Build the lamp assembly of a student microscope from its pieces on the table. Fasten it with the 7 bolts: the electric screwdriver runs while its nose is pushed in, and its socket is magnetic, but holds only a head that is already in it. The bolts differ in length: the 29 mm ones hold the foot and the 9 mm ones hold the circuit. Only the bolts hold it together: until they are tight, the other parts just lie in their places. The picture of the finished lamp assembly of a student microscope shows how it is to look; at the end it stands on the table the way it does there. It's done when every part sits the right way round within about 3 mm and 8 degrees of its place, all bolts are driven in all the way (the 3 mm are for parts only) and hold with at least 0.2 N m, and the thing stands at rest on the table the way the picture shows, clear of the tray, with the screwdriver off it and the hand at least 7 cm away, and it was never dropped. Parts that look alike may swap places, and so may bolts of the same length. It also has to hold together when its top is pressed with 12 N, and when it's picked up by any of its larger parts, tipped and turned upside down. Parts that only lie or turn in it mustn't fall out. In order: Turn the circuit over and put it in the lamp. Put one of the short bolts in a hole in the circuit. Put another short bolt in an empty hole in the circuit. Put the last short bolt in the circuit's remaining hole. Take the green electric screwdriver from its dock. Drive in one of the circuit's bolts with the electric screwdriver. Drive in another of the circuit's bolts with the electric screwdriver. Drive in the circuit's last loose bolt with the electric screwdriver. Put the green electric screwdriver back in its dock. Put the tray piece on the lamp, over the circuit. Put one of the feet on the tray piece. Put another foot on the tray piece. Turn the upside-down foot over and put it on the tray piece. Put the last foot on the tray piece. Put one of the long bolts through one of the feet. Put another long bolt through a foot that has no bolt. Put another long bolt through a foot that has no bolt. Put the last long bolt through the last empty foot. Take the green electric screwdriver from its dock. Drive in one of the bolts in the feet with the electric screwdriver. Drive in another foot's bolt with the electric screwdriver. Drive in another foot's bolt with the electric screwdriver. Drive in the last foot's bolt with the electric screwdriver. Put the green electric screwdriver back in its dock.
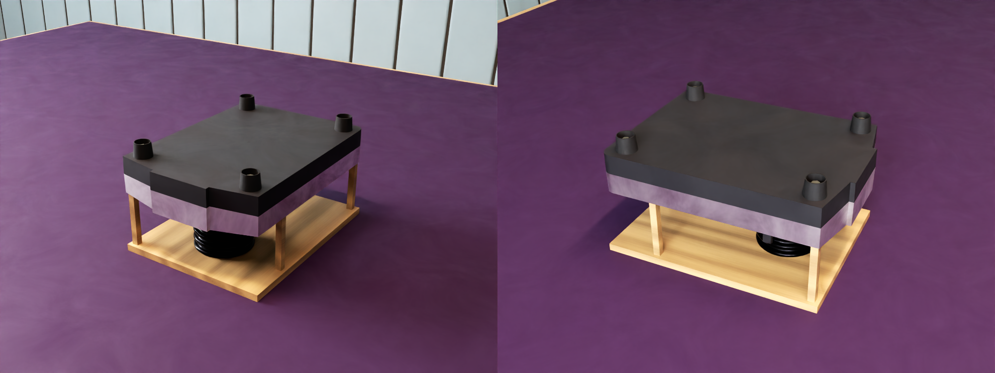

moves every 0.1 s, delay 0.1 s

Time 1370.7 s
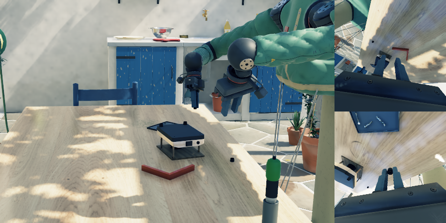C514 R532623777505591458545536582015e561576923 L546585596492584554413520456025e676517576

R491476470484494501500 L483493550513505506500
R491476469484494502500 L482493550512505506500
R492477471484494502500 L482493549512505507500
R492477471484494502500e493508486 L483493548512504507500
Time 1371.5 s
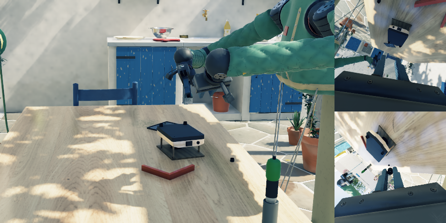C514 R522603750509563423528573563015e556583913 L531580640488556582404516476025e663528575

R491476472484496504500 L483493548512503508500
R491476473484496504500 L483492548512502508500
R491476473484497504500 L484494548512502508500
R491475472484497504500 L484493548511502508500e470525505
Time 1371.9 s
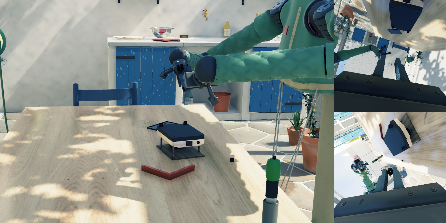C514 R518593738511544411519587545015e555589905 L524578661487538591402509483025e653535576

R491475472484498504500 L484493547511501508500
R492474472484498505500 L483492548512501509500
R491474473484499505500 L484493547512501509500
R491474473484499505500 L484493546511501508500e470552517
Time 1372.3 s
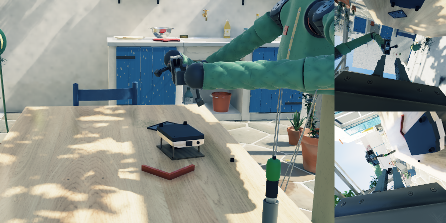C514 R513582725512522403511596524015e553599893 L517575682486520597401499486025e641546579

R492477476485499504500 L486493542510501507500e474561521
R493481479487499504500 L488494538510501507500e477560524
R495485486491500503500 L491494528507500505500e482545521
R497489492494500502500 L495496520505500503500
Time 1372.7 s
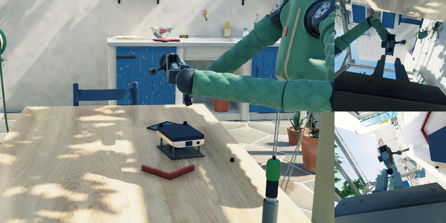C514 R509574715513504401504600504015e554610878 L511573699487503599401491487025e632568587

R500494496496500501500 L498496511e491519511
hold
hold
hold
